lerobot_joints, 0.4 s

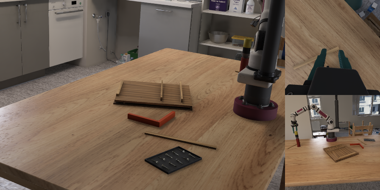R joints 74 41 74 -42 69 57, 62 -519 178, -29 -21 -93, -64 76 2, 30. Camera -309 1556 567, 44 -84 -32, -87 -49 6
{"j1.pos": 74.1, "j2.pos": 40.8, "j3.pos": 74.5, "j4.pos": -42.4, "j5.pos": 69.2, "j6.pos": 57.4, "grip.pos": 38}

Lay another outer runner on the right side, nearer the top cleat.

{"j1.pos": 76.9, "j2.pos": 48.2, "j3.pos": 65.1, "j4.pos": -34.5, "j5.pos": 76.9, "j6.pos": 74.4, "grip.pos": 38}
